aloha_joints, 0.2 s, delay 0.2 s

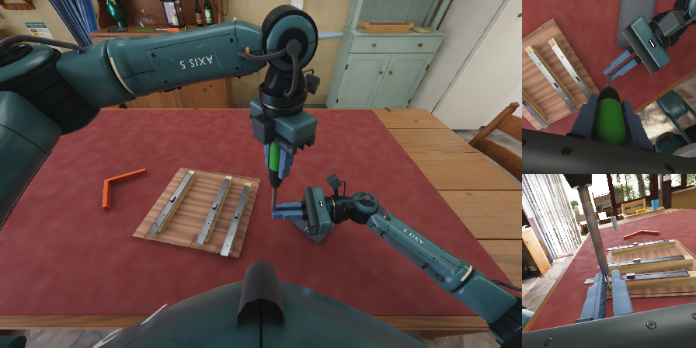R joints 21 39 -41 98 -52 53 -89, 400 -39 109, 0 100 -8, 100 0 1, 9. L joints 99 10 -83 93 -80 98 32, 399 -31 265, 0 0 -100, -80 -60 0, 31. Torso joints 360. Base. Head 0 45. Camera 111 0 531, 71 0 -71, 0 -100 0
[1.731, 0.170, -1.441, 1.632, -1.398, 1.715, 0.554, 0.28, 0.361, 0.684, -0.721, 1.711, -0.901, 0.933, -1.546, 0.09, 0.360, 0.000, 0.000, 0.000, 0.000, 0.784]

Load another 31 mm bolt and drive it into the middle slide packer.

[1.727, 0.217, -1.440, 1.671, -1.402, 1.717, 0.546, 0.00, 0.362, 0.742, -0.710, 1.725, -0.886, 0.950, -1.497, 0.06, 0.360, 0.000, 0.000, 0.000, 0.003, 0.784]
